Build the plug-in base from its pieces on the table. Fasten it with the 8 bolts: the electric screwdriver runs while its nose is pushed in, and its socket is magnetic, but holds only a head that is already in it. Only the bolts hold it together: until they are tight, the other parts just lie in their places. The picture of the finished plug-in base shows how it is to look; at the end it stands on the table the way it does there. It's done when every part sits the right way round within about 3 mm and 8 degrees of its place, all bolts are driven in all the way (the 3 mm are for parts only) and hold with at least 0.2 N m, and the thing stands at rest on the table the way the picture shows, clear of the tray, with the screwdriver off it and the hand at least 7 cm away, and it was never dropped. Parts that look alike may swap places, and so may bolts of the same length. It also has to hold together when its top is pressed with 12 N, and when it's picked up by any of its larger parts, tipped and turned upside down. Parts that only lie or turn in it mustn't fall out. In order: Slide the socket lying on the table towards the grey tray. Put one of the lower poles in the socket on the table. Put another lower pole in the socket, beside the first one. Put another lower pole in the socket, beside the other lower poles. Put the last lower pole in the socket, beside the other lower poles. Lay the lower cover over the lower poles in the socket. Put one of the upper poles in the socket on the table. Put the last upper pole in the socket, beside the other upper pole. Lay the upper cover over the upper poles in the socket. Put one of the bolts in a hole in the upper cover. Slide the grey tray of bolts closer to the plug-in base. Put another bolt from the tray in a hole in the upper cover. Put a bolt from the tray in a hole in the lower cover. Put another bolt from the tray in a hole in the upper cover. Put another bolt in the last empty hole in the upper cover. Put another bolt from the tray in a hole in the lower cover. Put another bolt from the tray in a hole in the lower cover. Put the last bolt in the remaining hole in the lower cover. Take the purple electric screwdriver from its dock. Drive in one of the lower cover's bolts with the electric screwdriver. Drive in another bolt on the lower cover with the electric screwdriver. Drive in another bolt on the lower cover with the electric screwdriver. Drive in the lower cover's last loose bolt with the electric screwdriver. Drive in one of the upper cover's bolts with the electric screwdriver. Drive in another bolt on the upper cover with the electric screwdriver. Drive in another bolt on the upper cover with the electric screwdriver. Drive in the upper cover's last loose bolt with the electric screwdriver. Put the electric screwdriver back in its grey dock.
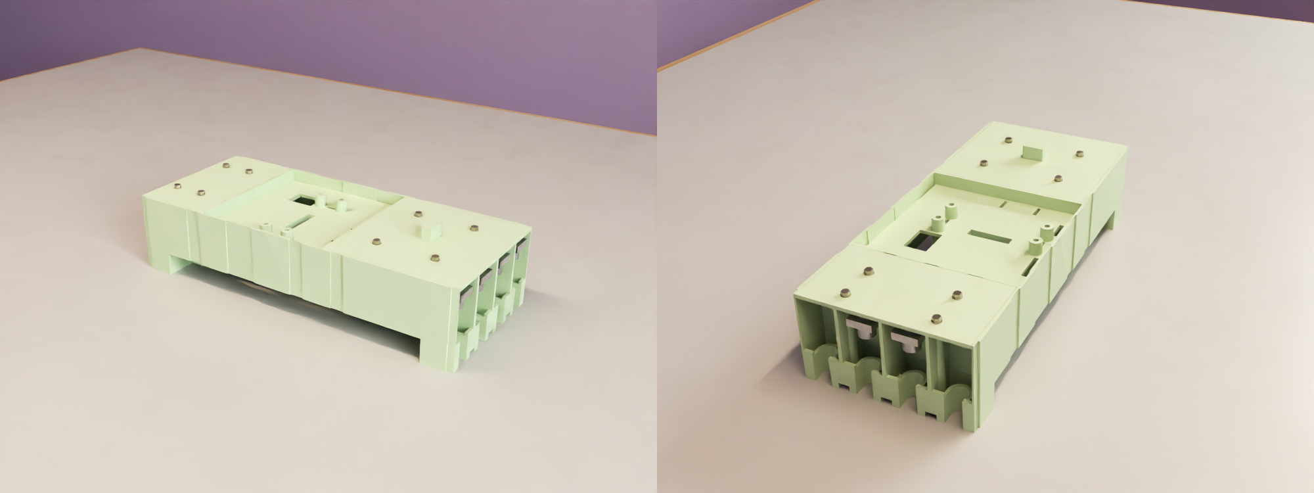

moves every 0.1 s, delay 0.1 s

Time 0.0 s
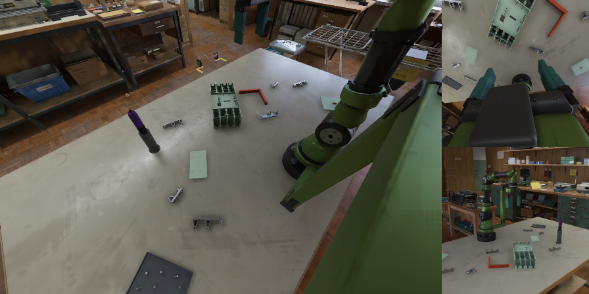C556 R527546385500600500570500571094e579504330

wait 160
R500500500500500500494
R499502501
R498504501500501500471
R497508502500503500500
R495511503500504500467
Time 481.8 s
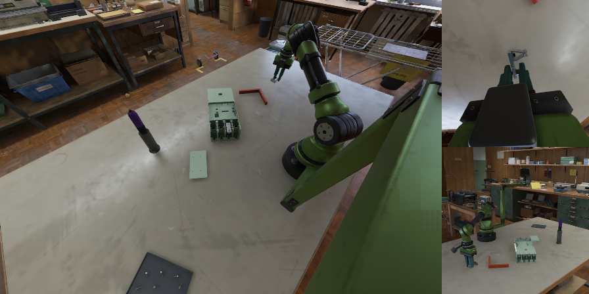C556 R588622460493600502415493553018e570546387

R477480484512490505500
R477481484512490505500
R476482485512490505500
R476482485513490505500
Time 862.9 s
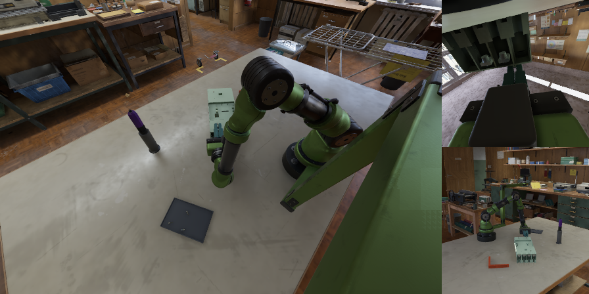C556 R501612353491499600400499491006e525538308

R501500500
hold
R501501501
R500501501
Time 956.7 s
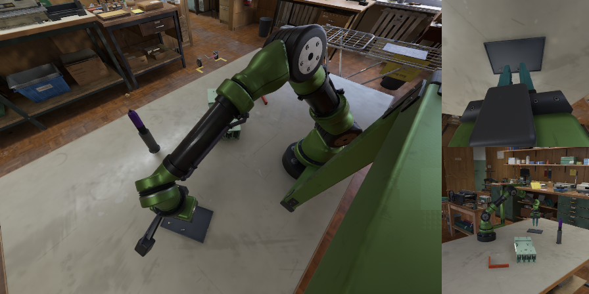C556 R476621267500600500598500479021e532529310

R497514494
R500508498
hold
R500500500
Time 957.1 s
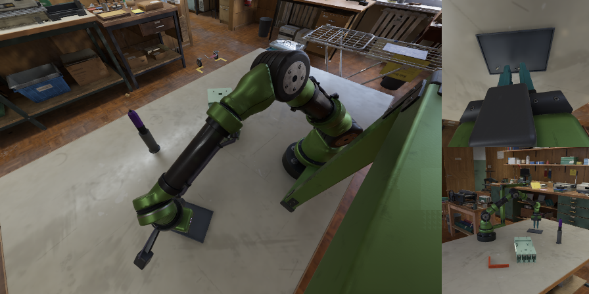C556 R475627263500600500598500479021e528534307

hold
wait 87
R500502499
R500505499
R500508498
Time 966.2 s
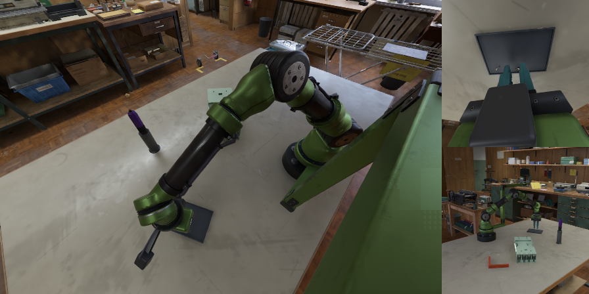C556 R475628263500600500598500480021e528534307

R501511497500499500500
R501511498
R500509499
R500506499
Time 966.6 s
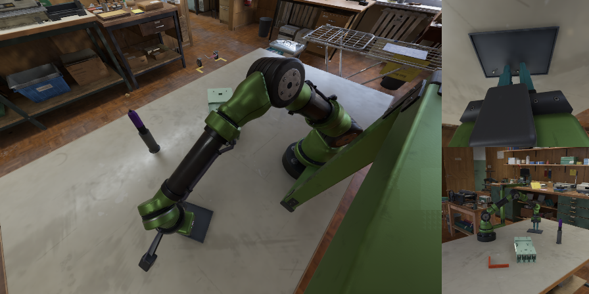C556 R475632262500600500598500480021e527536306

hold
R500501500
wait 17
R500500500500500500489
hold
hold
hold
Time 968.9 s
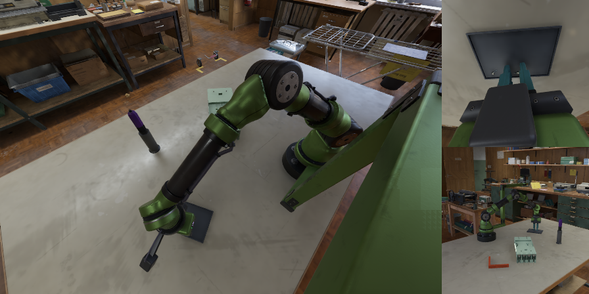C556 R475633262500600500598500480021e526537305

hold
hold
hold
R500500500500500500496
R500500500500500500504
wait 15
R500499500
R500498500
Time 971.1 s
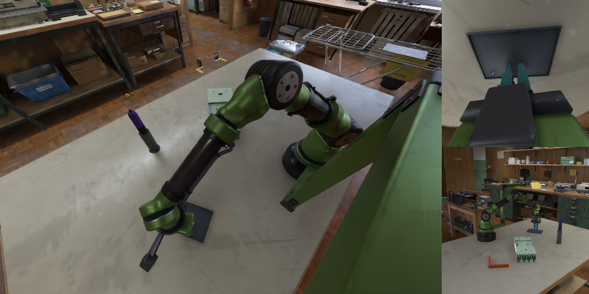C556 R475633262500600500598500480013e526537305

R500495502
R501494505
R502495509
R503498512
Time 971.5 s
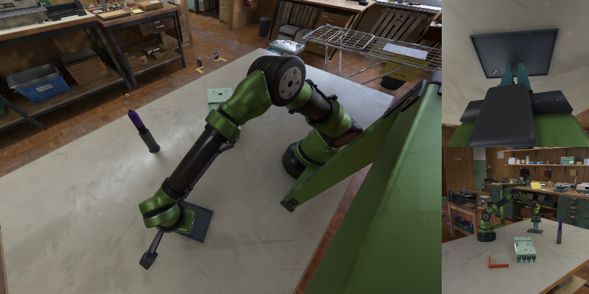C556 R475631263500600500598500480013e527535306

R503502510
R501505506
R500505503
R500504502
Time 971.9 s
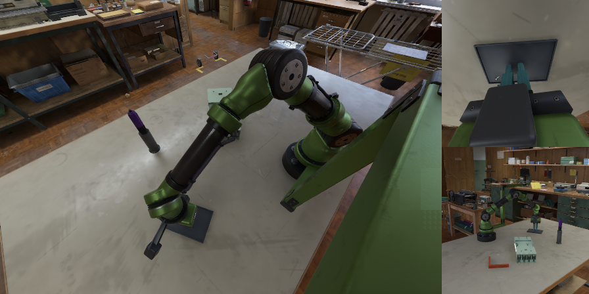C556 R476632267500600500598500480013e528534308

hold
R500501500
hold
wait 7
R500500500500500500514
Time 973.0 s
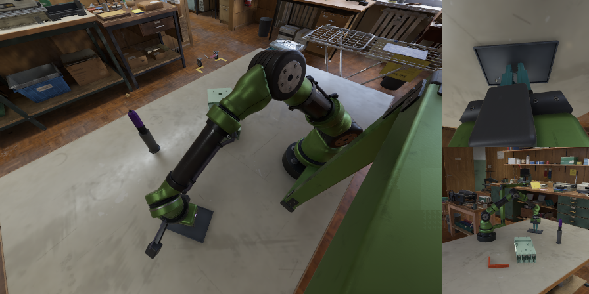C556 R476633267500600500598500480013e528534308

R500500500500500500507
hold
hold
hold
hold
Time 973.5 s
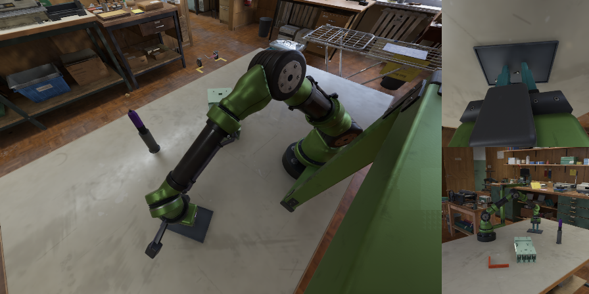C556 R476633267500600500598500480027e528534308

hold
hold
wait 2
R500499500
R500497500
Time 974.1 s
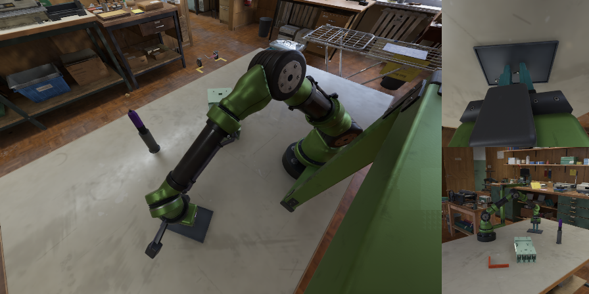C556 R476633267500600500598500480020e528534308

R500494500500500500495
R500491501
R499491501500500500493
R500493500500500499504
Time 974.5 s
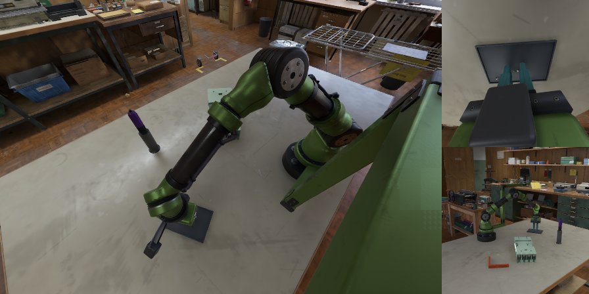C556 R476631267500600500598500480019e528533309

R500495499
hold
hold
hold
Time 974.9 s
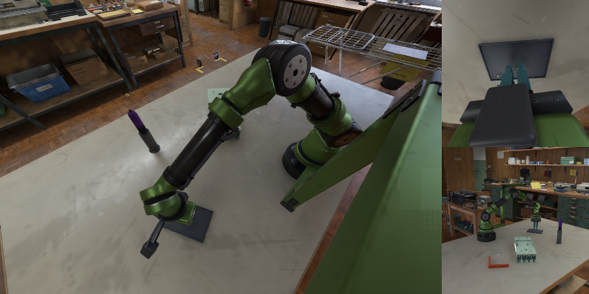C556 R476628267501600500598499480013e529532309

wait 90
R500496500500498500500
R500490500500496500500
R499481500500492501500
R499472499500487500500e506491507
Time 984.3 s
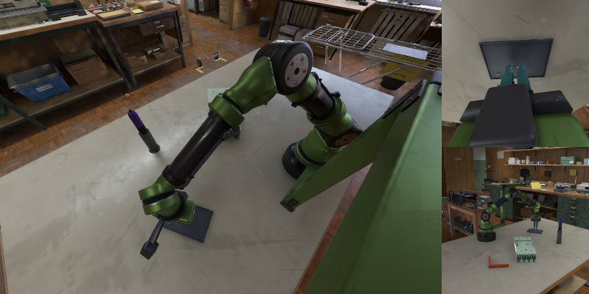C556 R476626267501600500599499483013e530531309

R499469499500484500500
R499470500500483500500
R500473499500482500500
R499475499500482500500
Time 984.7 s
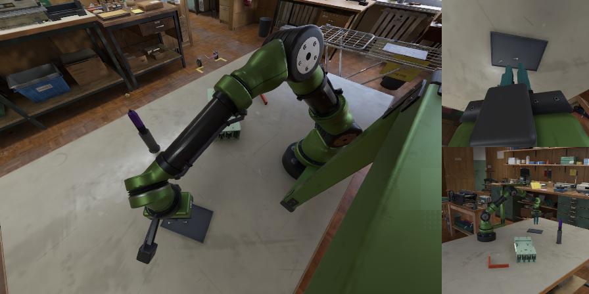C556 R476614267500600500600500506013e533527311

R499479499500483500500
R499481499500483500500
R499484499500482500500
R499487499500482500500
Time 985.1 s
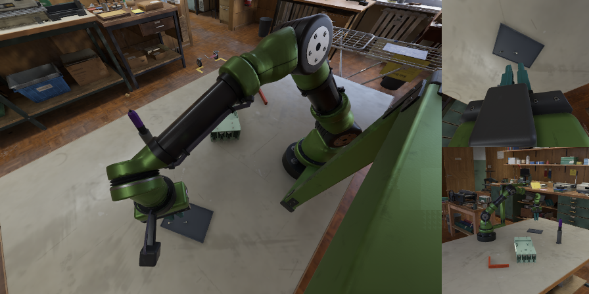C556 R475604267500600500595500532013e535525312

R499489499500483500500
R499491500500483500500
R498494499500482500500
R499496499500482499500
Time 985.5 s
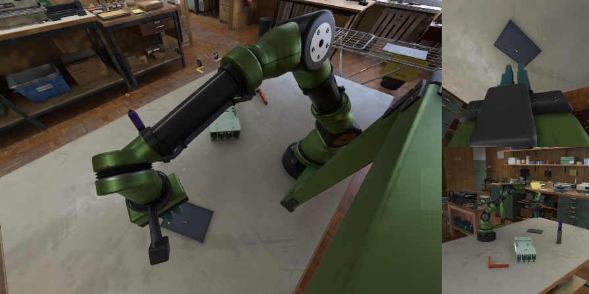C556 R475599266500600500583501556013e535525313

R499499499500483500500
R499502500500483500500
R499505500500483500500
R499507499500483500500
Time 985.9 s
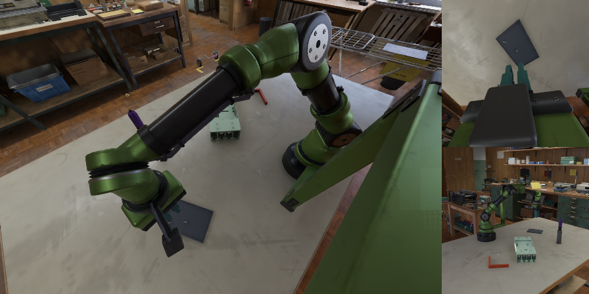C556 R474598266500600500564500576013e534525313

R499509499500483500500
R499512500500482500500e493507504
R499515500500482500500
R499517499500483500500
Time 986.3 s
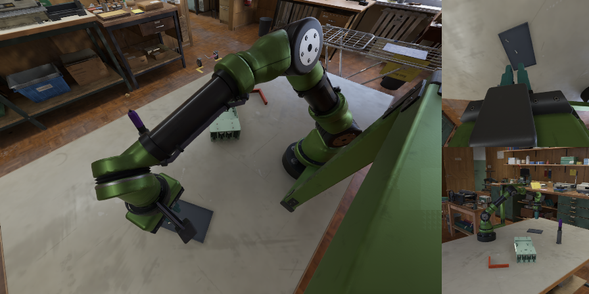C556 R474602266500600500542500591013e532528314

R499520499500483500500
R499522499500483500500
R499526499500483500500
R500529499500483500500
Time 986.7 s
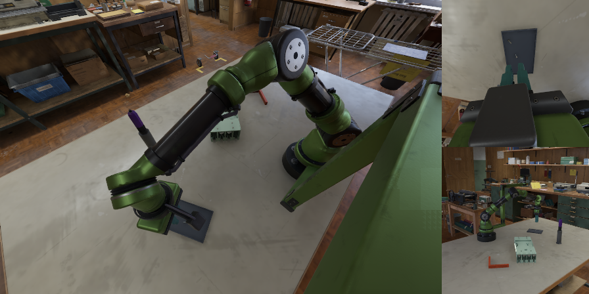C556 R473611265500600500517500599013e529531315

R500529499500487500500
R500526500500491500500
R500521500500495500500
R500514500
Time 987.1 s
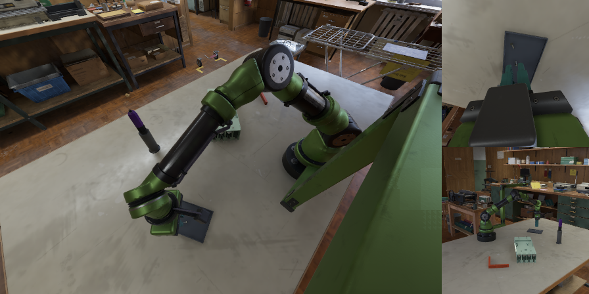C556 R473623265500600500496500600013e525536315

R500507500
hold
hold
hold
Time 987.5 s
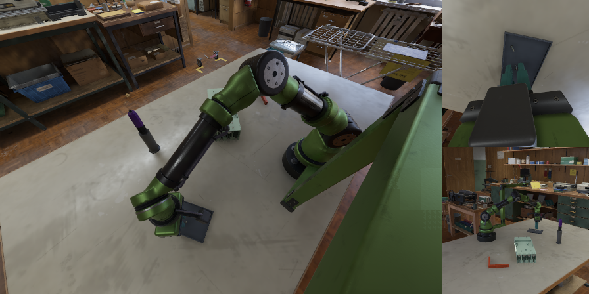C556 R473627265500600500495500600013e524538315

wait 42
R502501500
R506502500500501500500
R510504501500502500500e501497505
R513507501500503500500
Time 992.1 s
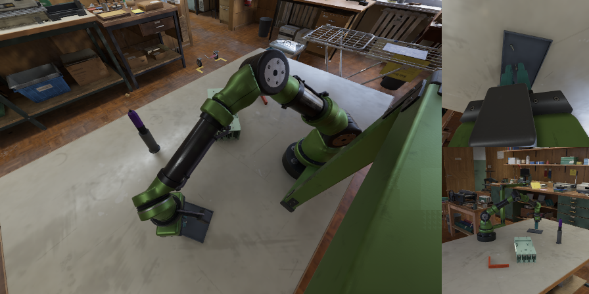C556 R474628265500600500496500600013e524538315

R512509501500503500500
R509510501500502500500
R505509501
R501507500
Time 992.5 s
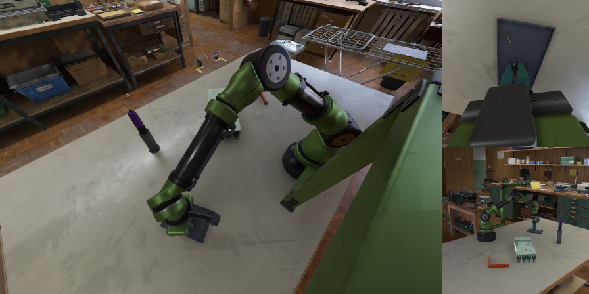C556 R479631265500600500499500600013e525537317

R500505499
hold
R500501500
R500501500500500500487
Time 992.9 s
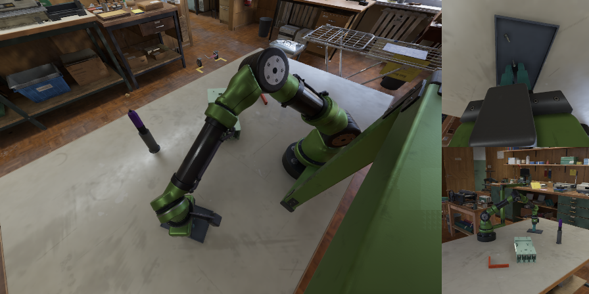C556 R480633265500600500500500600013e524538316

hold
hold
hold
R500500500
hold
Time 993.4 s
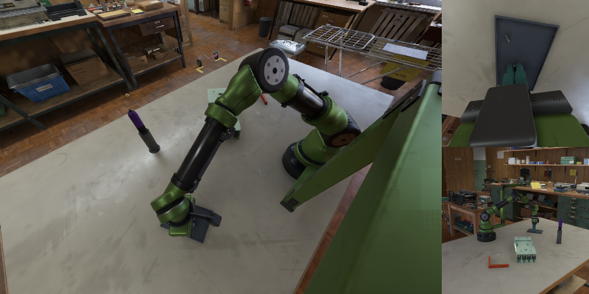C556 R480633265500600500500500600007e524538316

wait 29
R500498500
R500494501
R501487505501500500500
R501480513503498498500
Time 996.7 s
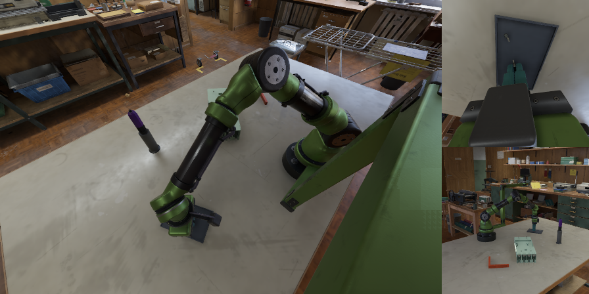C556 R480632265500600500500500600006e525537316

R502477524506496495500
R504478534509494493500
R505479542511493492500
R506478545512492491500
